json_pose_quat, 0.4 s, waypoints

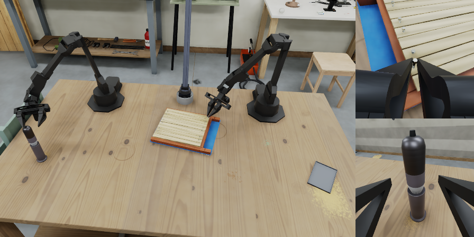R 473 -665 165, 91 33 -26, 34 -94 0, 60. L 195 144 57, 56 -46 -69, -58 -81 8, 6. Camera 1300 84 1005, -74 -7 -66, -10 100 0
{"right": {"position": [0.473, -0.665, 0.165], "rotation": [0.106, -0.781, -0.138, -0.600], "gripper": 0.060}, "left": {"position": [0.195, 0.144, 0.057], "rotation": [0.152, 0.880, -0.264, 0.365], "gripper": 0.006}}

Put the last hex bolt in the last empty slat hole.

{"left": {"position": [0.196, 0.136, 0.050], "gripper": 0.001}}
